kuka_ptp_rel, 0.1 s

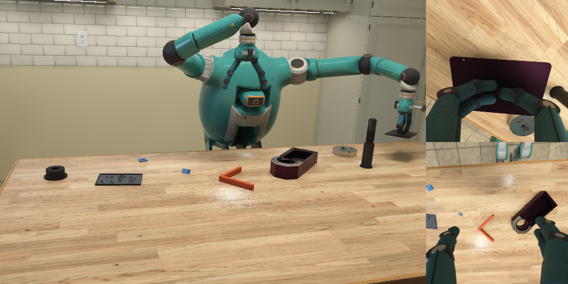R joints 120 63 -53 97 107 -115 -22, 481 -162 309, 0 0 -100, 0 100 0, 126, tips 0 -75 146, 12 74 147, -12 74 147. L joints 81 97 -58 81 -81 85 -46, 502 532 109, 1 1 -100, 60 -80 0, 2, tips 0 11 129, 12 -8 130, -12 -8 130. Torso joints 383. Base. Camera 1913 -673 527, -93 26 -28, 26 97 4

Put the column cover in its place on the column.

L: PTP_REL {A1 1.88, A2 -0.23, A3 1.09, A4 1.78, A5 -0.01, A6 2.53, A7 2.84}
L: GRIP(0.0)
L: SET_thumb({thumb_x 0.0, thumb_y -0.2, thumb_z 0.9})
